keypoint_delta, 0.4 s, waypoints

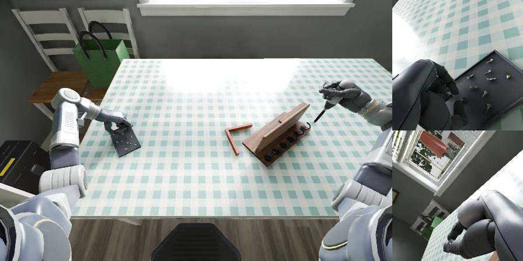R 438 360 460, -97 -2 22, 22 2 97, 1, tips 15 22 127, 20 32 115, 6 43 77, -10 38 75, -22 36 73. L -328 591 425, 9 98 -15, -91 2 -41, 3, tips 17 -34 106, 18 -60 108, 7 -44 74, -10 -40 66, -21 -39 60. Base. Head 0 53. Camera 597, 0 80 60, 100 0 0

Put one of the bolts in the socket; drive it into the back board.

R499535514501503498498502490t500507499i501497498m500500497r500502491l501503486 L500500500504500501495500498t500500500m500500500r500500500l500500499
